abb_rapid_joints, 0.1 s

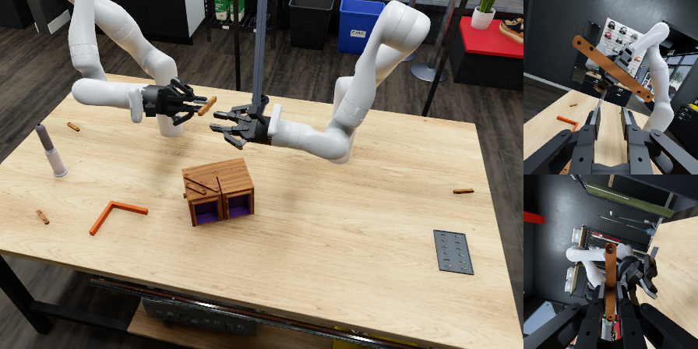R joints -32 31 -37 120 -81 76 71, 412 -53 411, 0 100 3, 28 3 -96, 13. L joints -17 38 -28 126 -91 74 140, 398 -2 354, 0 -100 4, -93 2 37, 30. Camera 1250 296 1046, -69 -15 -70, -22 98 1
T_ROB_R: MoveAbsJ [-32.1,31.1,-36.8,120.3,-81.1,76.3,71.2], vmax, fine, tool0;
T_ROB_R: g_MoveTo 12.8;
T_ROB_L: MoveAbsJ [-16.6,37.6,-28.3,126.0,-91.2,74.4,140.0], vmax, fine, tool0;
T_ROB_L: g_MoveTo 30.1;

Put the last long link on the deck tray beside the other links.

T_ROB_R: MoveAbsJ [-30.2,32.8,-37.8,121.1,-84.5,76.2,67.9], vmax, fine, tool0;
T_ROB_R: g_MoveTo 0.1;
T_ROB_L: MoveAbsJ [-14.1,36.0,-28.7,125.4,-93.3,71.8,145.5], vmax, fine, tool0;
